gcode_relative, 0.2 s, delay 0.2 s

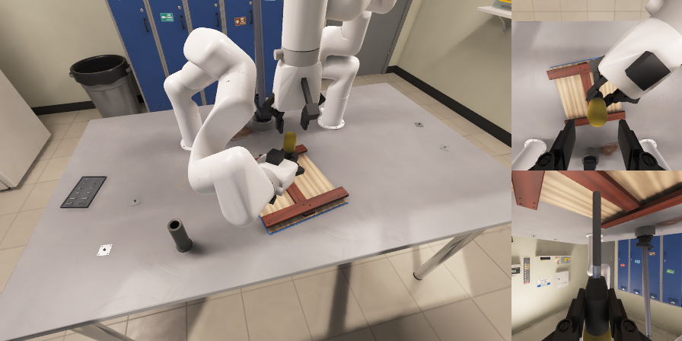R 477 -47 217, -74 62 -27, -65 -76 0, 29. L 470 -39 328, 0 0 -100, 0 -100 0, 56. Camera 940 -231 658, -69 14 -71, 22 98 -2

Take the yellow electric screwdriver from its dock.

T1 G91 G1 X0.0 Y0.0 Z0.0 A0.0 B0.0 C0.0 S0.0
T2 G91 G1 X-0.5 Y-0.3 Z-13.0
